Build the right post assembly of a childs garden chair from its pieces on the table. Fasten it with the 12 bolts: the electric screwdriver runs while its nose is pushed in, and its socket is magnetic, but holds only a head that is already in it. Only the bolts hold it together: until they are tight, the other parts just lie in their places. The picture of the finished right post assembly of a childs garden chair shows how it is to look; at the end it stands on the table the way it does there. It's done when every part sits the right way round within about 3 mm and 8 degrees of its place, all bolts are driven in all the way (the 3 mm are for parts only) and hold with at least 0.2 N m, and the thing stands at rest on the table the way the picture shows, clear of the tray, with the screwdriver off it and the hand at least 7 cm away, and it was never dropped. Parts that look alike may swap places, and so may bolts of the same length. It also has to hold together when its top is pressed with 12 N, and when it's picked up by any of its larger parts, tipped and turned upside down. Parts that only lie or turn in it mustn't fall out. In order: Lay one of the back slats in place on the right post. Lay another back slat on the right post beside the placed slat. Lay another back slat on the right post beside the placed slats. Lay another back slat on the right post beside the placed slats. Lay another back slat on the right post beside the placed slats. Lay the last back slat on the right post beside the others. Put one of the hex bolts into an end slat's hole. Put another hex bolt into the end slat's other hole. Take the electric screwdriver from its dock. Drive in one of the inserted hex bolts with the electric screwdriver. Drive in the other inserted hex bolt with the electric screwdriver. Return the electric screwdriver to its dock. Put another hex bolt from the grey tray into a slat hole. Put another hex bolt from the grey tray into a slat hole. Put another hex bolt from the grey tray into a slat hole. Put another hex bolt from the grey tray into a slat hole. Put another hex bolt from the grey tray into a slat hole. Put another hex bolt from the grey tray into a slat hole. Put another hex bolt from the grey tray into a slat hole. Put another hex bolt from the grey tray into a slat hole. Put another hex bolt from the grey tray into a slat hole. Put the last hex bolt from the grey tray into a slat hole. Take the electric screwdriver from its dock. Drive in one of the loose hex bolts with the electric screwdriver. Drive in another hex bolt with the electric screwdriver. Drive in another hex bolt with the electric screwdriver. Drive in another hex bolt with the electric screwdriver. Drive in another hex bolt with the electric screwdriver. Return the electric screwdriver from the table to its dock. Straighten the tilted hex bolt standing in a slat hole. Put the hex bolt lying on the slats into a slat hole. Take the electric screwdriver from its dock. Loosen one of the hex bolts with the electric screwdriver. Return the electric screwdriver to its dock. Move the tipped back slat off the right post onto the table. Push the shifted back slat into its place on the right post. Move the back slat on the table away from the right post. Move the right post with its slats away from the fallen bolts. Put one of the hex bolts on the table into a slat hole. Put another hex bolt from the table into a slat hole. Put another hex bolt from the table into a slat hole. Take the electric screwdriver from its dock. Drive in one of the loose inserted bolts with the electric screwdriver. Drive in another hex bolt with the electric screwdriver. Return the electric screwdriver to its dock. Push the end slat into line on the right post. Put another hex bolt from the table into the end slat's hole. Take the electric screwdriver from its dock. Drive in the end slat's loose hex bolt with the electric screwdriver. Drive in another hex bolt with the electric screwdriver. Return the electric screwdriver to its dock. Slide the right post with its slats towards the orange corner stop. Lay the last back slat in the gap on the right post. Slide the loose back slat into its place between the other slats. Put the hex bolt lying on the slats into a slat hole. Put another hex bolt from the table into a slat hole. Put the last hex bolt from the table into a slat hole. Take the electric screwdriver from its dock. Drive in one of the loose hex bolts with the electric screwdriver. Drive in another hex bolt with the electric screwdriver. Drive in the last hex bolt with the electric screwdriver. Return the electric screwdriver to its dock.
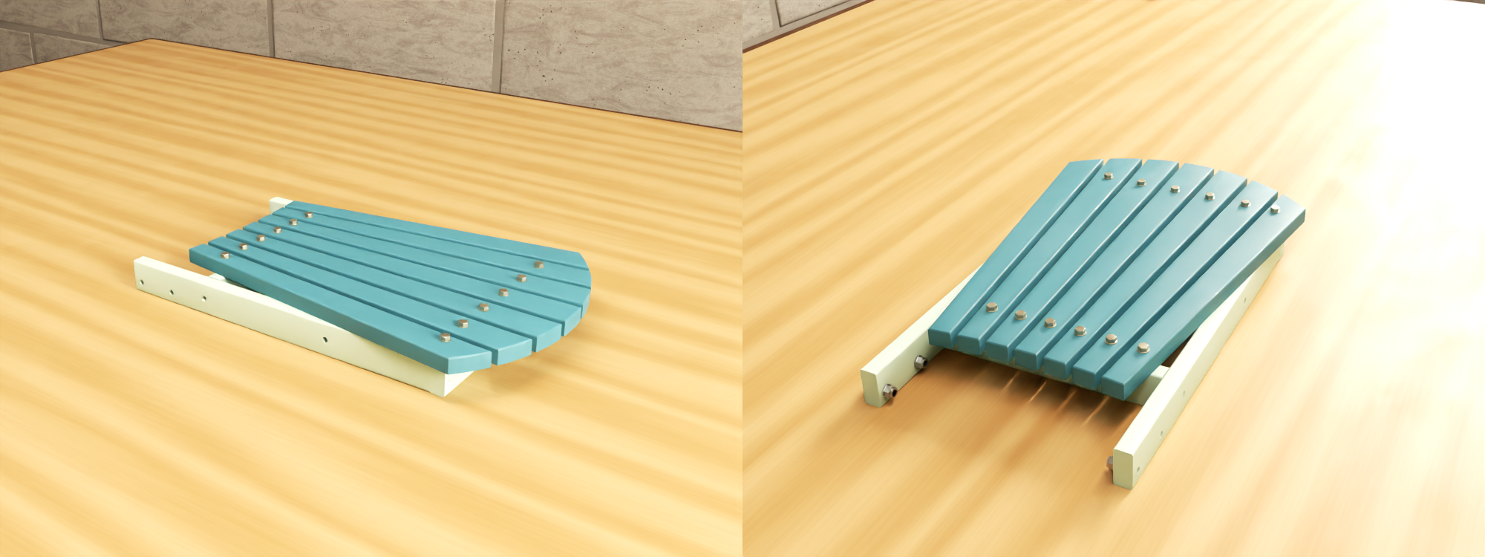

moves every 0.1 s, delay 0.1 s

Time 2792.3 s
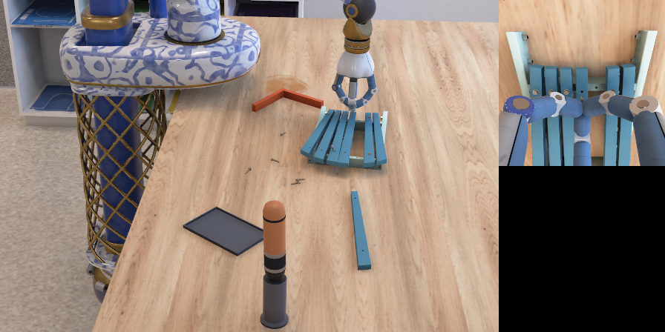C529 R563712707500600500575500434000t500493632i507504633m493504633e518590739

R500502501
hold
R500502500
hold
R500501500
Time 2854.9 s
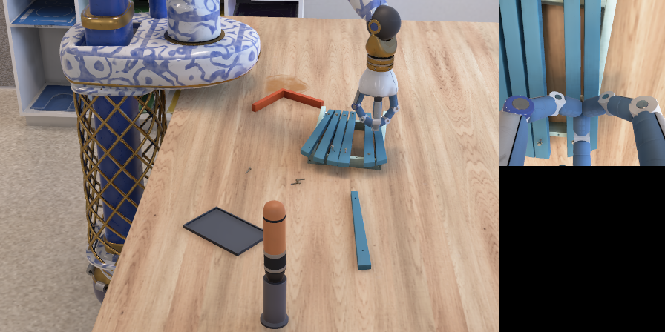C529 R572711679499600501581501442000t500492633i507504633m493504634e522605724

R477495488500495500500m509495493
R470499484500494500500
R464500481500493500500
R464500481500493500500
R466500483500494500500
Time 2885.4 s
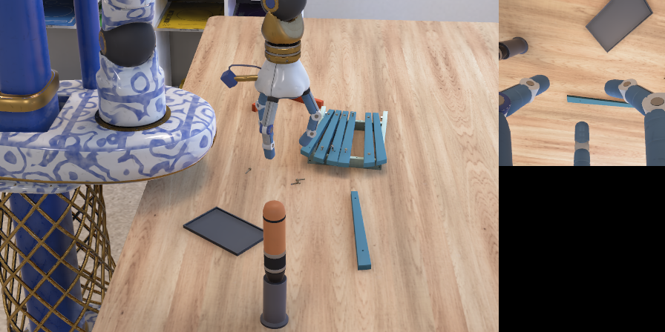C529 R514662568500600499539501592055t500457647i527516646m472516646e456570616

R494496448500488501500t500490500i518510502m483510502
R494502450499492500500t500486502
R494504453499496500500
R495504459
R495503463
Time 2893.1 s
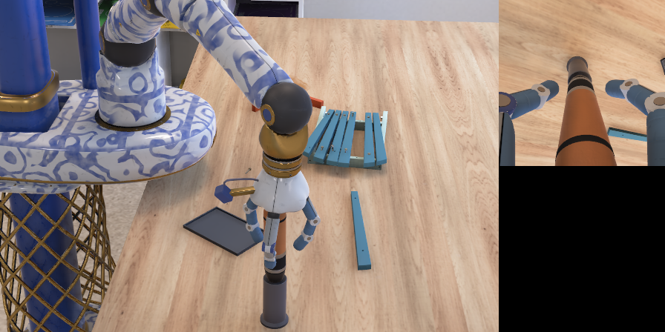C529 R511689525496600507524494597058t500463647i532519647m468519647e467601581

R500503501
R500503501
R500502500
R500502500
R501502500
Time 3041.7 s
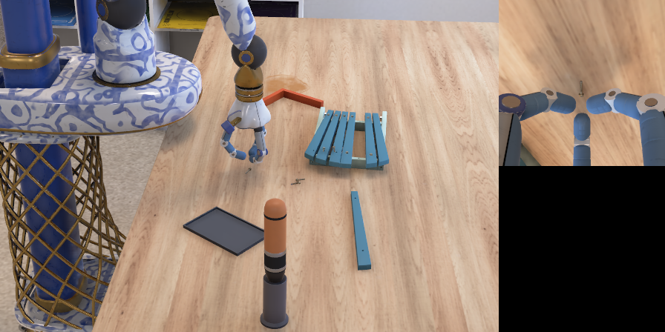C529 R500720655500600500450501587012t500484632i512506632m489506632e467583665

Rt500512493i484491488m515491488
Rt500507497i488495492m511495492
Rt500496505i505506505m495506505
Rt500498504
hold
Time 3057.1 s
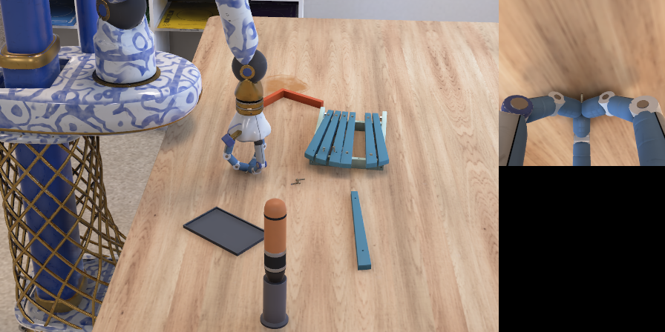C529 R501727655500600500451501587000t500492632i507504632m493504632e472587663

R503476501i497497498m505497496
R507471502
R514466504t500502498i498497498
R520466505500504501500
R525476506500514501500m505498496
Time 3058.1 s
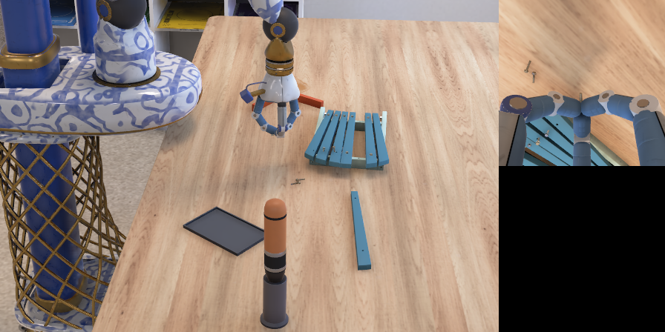C529 R519707661500600497498503600001t500491632i508503632m494504631e472580676

R528500507498534499500
R528499507498534498500
R528499508498534498500
R529500508498535498500
R528500507497534498500i496498497
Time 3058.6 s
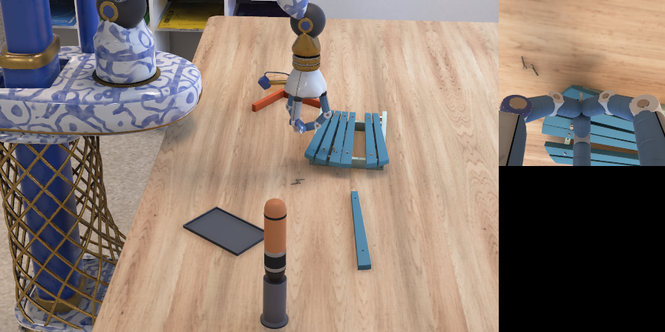C529 R532707665499600495551505586001t500491632i508503632m494504631e480584683

R528500507497534498500
R528500507498534497500m502497498
R528500507498534497500
R528499507497534496500
R528500508497534496500m502498499
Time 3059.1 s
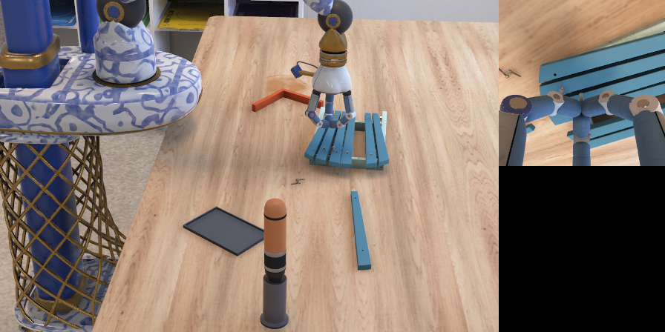C529 R548707670498600491594505534001t500491632i508503632m493503631e491591694

R529500508498534496500
R529500507498534496500t500504498
R529501507497534496500
R528502507497534496500
R528504507497533495500
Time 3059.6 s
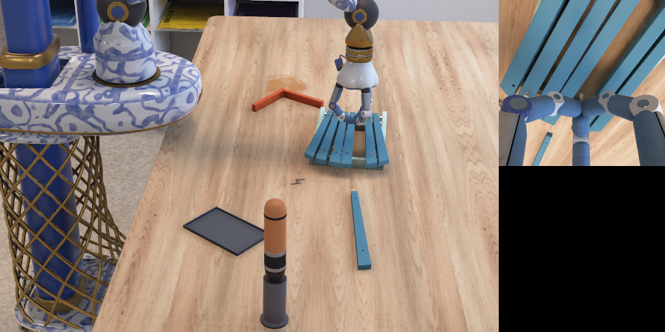C529 R563707674498599488596498473001t500491632i508503632m493503632e499602703

R526506506498527495500
R523509506499515497500
R518512504i496498497
R512514503
R507513501500500499500
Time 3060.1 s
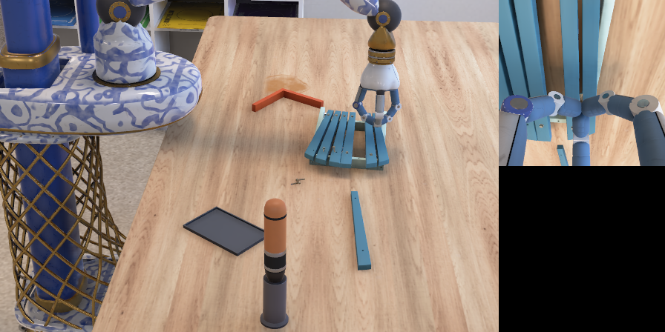C529 R574711678498599486583494444001t500491632i508503632m493503632e505612706

R502508500
Rm502499499
hold
Rt500504497
hold
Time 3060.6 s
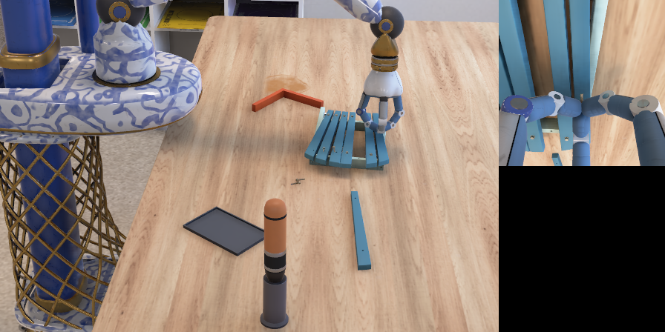C529 R576714678499599486583493444001t500491632i508504632m493503632e506615706

hold
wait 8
Rm502499500
hold
hold
hold
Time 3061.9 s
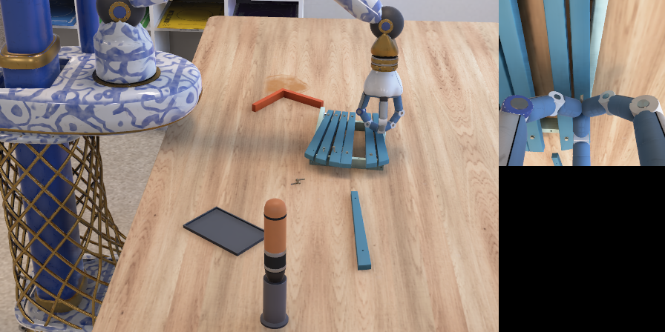C529 R576714678499599486583493444001t500491632i507504632m493504632e506615706

R499501500
R496504501
R493506502500500501500
R494505502
R496504501
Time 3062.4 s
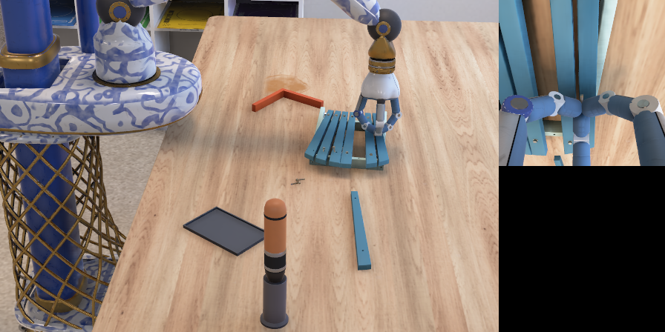C529 R574717678498599486583494444001t500491632i507504632m492504633e506614706

hold
R500501500
R500501500
Rt500502498i498499498m502499499
Rt500501500i499500500m501500500
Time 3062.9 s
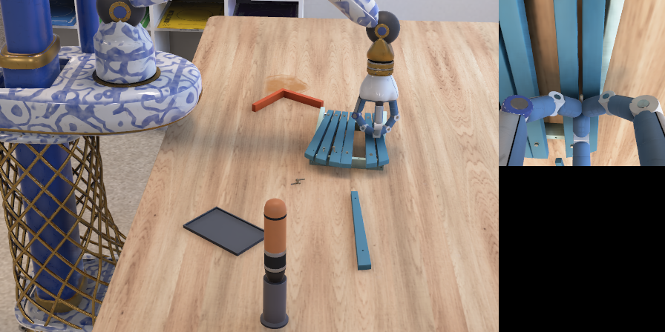C529 R573717678498599486583494444001t500491632i508504632m492504633e506614707

Rt500499500i501500500m499500500
Rt500498500i502501500m498501500
Rt500497500i503501500m497501500
Rt500495500i504503500m496503500
hold
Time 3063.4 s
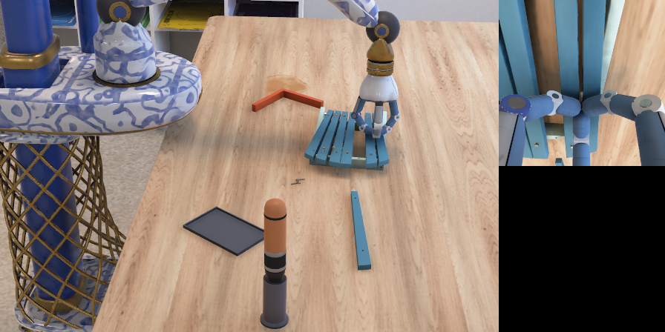C529 R573717678498599486583494444005t500489632i510505632m491505633e506614707

hold
hold
hold
R500500500504500499500
R500500501511500498500
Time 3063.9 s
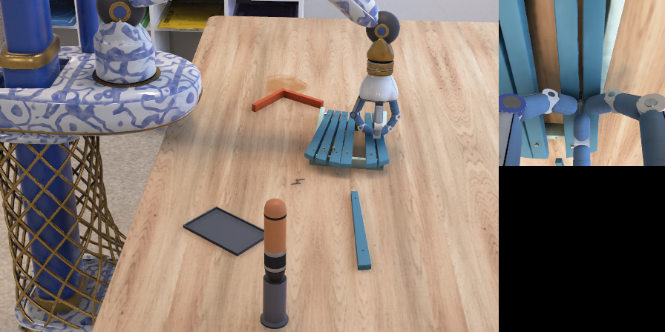C529 R573717679499599488583494444012t500486632i512507632m488507633e506614706

R500499500513501498500
R500499500509500499500
hold
hold
hold
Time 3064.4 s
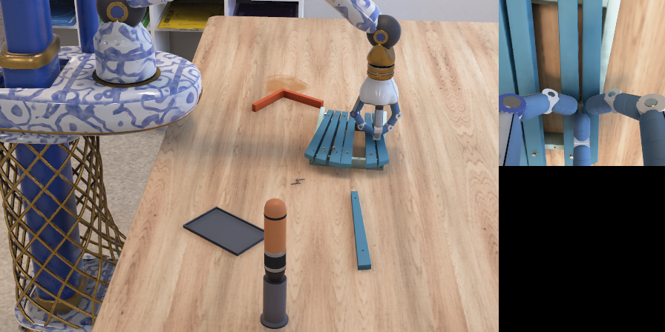C529 R573717679500600501583501444012t500486632i512507632m488507633e506614699

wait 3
R500501499
hold
R500501500
R500501500
hold
R500501500
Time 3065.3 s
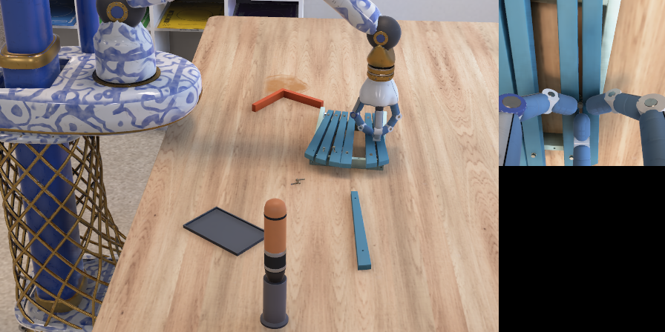C529 R573718679500600501583501444012t500486632i512507632m488507633e506614699

hold
R499501500
hold
R500500500
R500501500
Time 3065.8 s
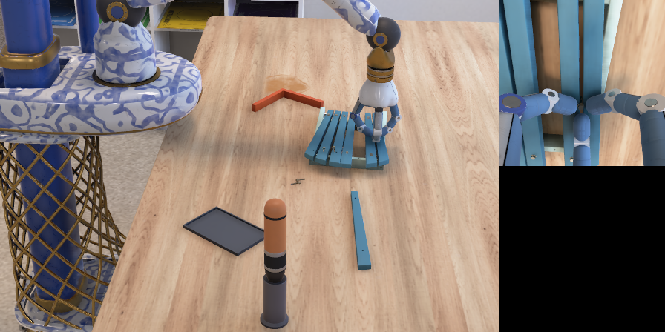C529 R573719679500600501583501444012t500486632i512507632m488507633e506614699

R500501500
R500500500
hold
hold
hold
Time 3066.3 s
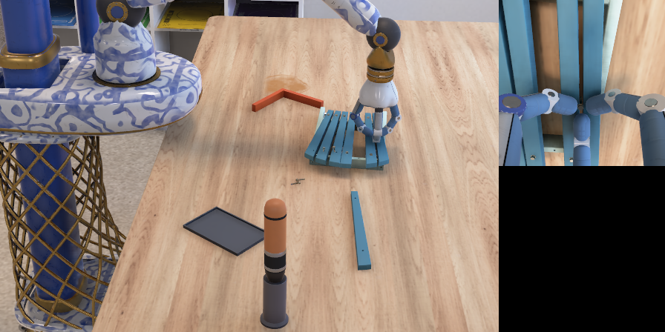C529 R573719679500600501583501444012t500486632i512507632m488507632e506614699

hold
Ri501501501
hold
hold
hold
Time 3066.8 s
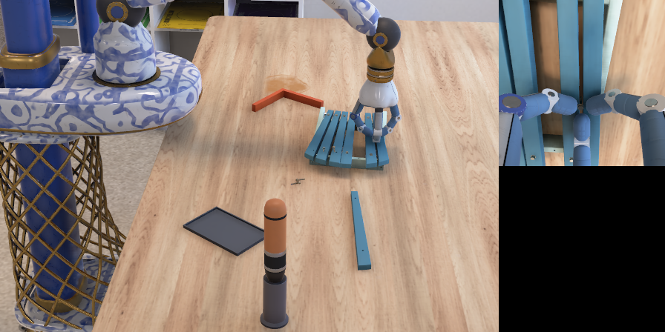C529 R573719679500600501583501444012t500486632i512507632m488507632e506614699

hold
hold
hold
hold
hold
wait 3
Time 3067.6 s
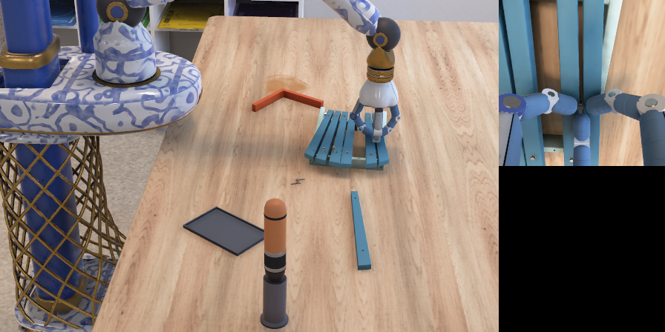C529 R573719679500600501583501444012t500486632i512507632m488507632e506614699

hold
hold
hold
hold
Ri502501501
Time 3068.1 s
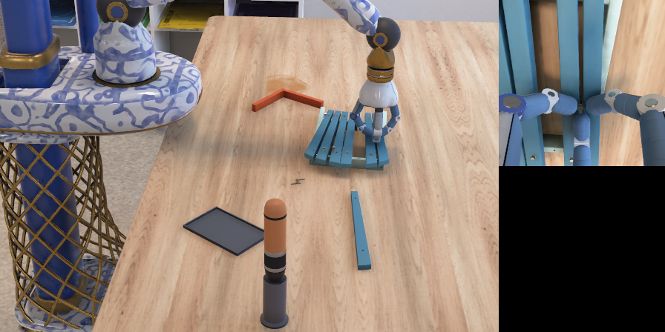C529 R573719679500600501583501444012t500486632i512507632m488507632e506614699

hold
hold
R500499499
R499499499500493500500i501500501
R499499500500480500500i500500501
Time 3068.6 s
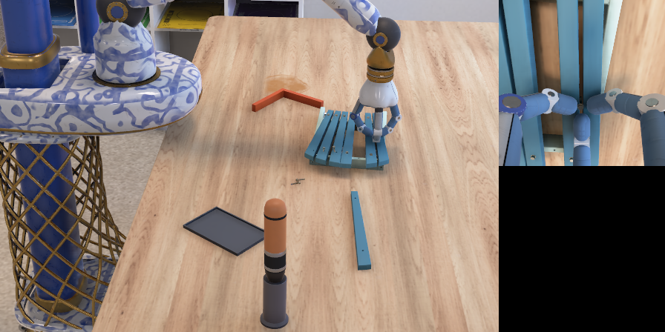C529 R573718679500600501583501444013t500486632i513508633m488507632e506614698

R500500500500469500500i499499500
R500500500500465500500
R500500500500483500500
R500500500500514500500
R500500500500538500500
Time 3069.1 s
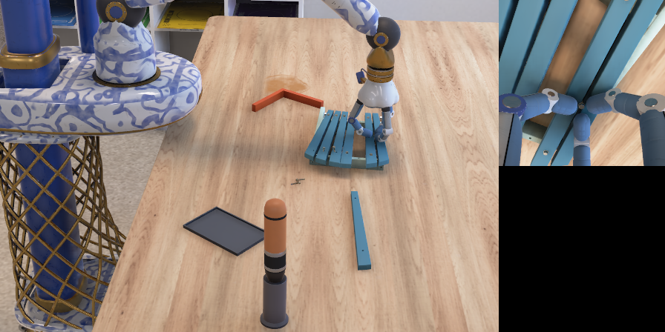C529 R573718679500600501598500482012t500486632i513507633m488507632e505613696

R500500500500546500500
R500500500500547500500
R500500500500547500500
R500499500500525500500i500501499
R500500500500488500500
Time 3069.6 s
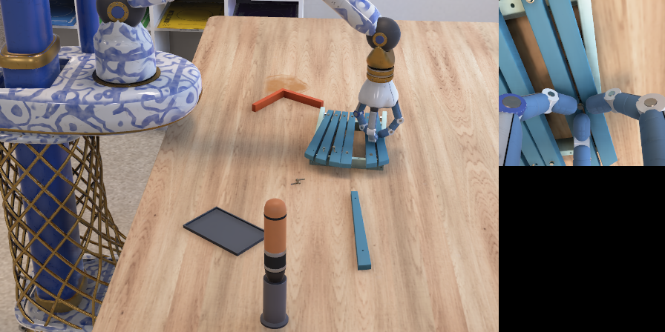C529 R573719679500600501558501419012t500486632i513507633m488507632e506615701

R500500499500467500500
R500499499500469500500
R500499500500481500500
R500500500500492500500
hold
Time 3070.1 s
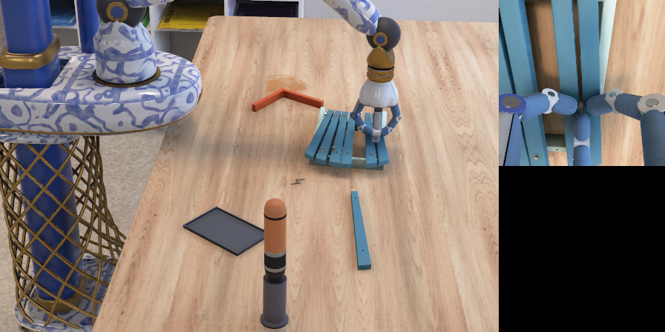C529 R573718679500600501581501442012t500486632i512507632m488507632e506614698

hold
Rt500502500i498499500m502499500
Rt500505500i496498500m504498500
hold
Rt500504500i496498500m504498500
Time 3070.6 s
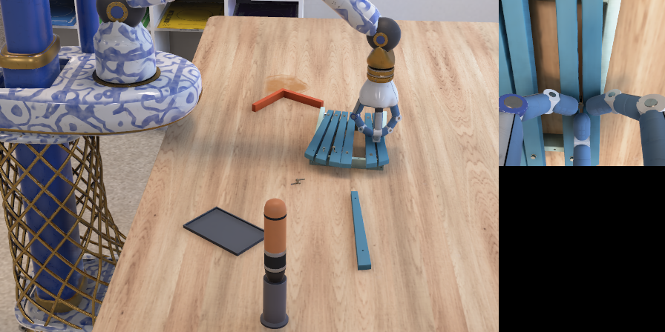C529 R573719679500600501582501443007t500489632i510506632m490506633e506614698

Rt500504500i496497500m504497500
Rt500504500m504497500
Rt500499500i496497500m501500500
R500500500t500501499i499499499m503499498
R500500500t500503497i496498496m505497495
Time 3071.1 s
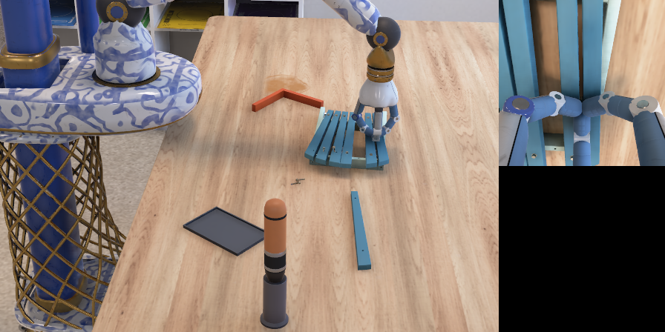C529 R573718679500600501582501443000t500492633i507504633m493504634e506614698

R500498500t500505497i496498496m506496495
R500495500t500505497i494497496m506496495
R500491500t500506496i493496495m507496494
R499489500
R500488500
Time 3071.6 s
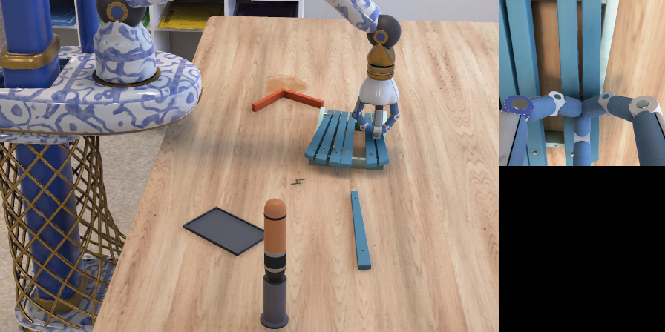C529 R573716679500600501582501443000t500492633i507504632m493504633e505612698

R499488500
R495488498m507495494
R488489495500499500500
R477493490
R468497486500499501500
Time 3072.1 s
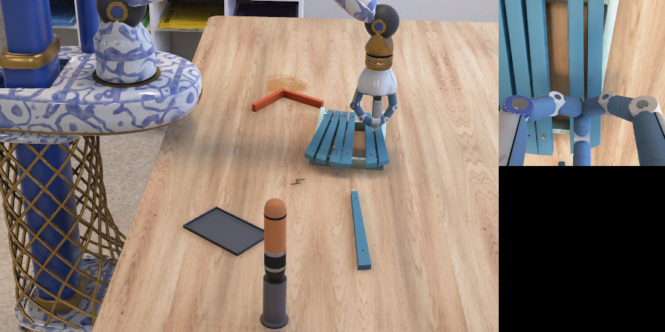C529 R571710678500600501583500444000t500492633i507504632m493504633e503608698

R461499483500498501500
R457500481
R458500483500499500500
R462500484500499501500
R468500486500498501500
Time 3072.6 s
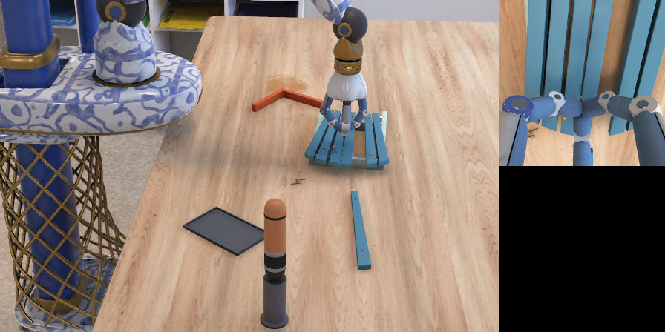C529 R550710667501600501584500446000t500492633i507504632m493504633e493594693

R472500487
R476500490
R481501492
R487504494
R493506496
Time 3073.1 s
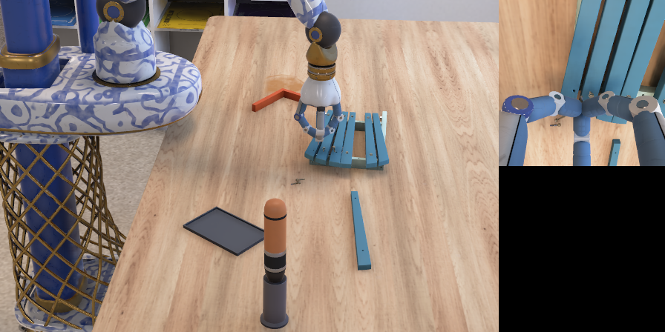C529 R538710661500600501585500447000t500492633i507504632m493504633e488589689

R497505499i494495495
hold
R500500500500499500500
hold
hold
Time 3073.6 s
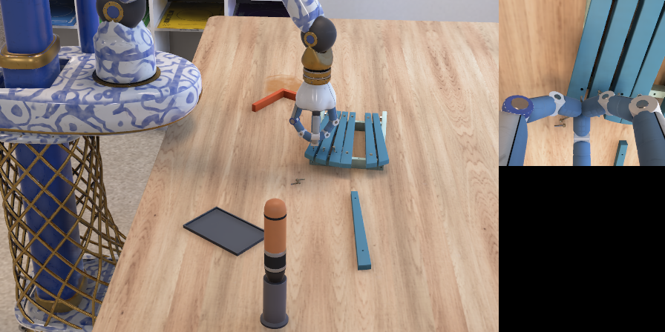C529 R536712660499600501585501448000t500492633i507503632m493504633e488590689

Rm507496495
hold
hold
hold
hold
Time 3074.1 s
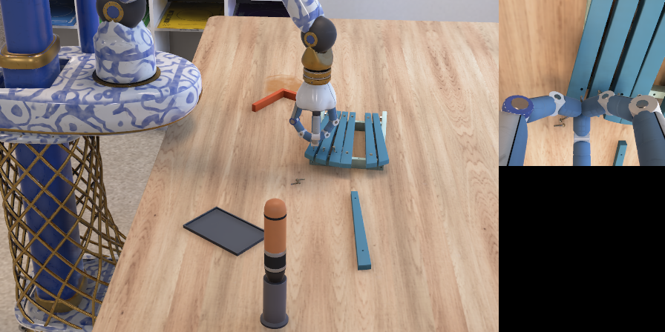C529 R537712660499600501585501448000t500492633i507503632m493504633e488590689

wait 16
Ri494496495
hold
Rt500506495
hold
hold
hold
hold
Rt500506496
